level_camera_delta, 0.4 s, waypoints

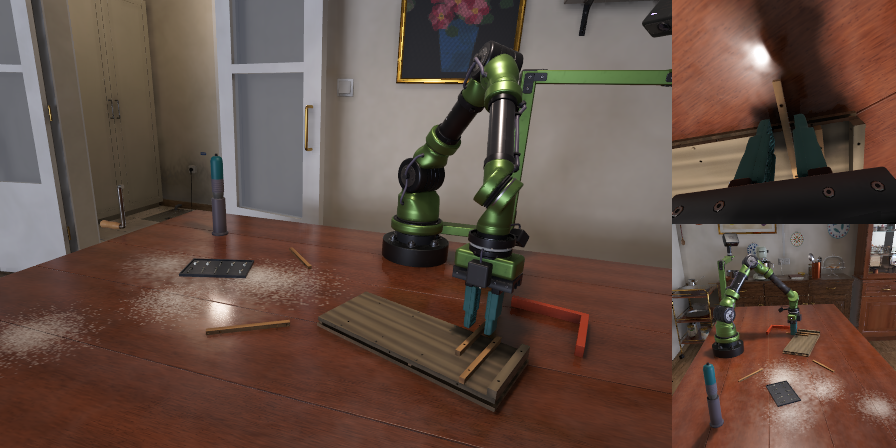R 250 334 605, 0 100 -1, 76 -1 -65, 23. Camera 371, 1 27 96, 100 -3 0

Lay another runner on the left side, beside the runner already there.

R493506492500500500500
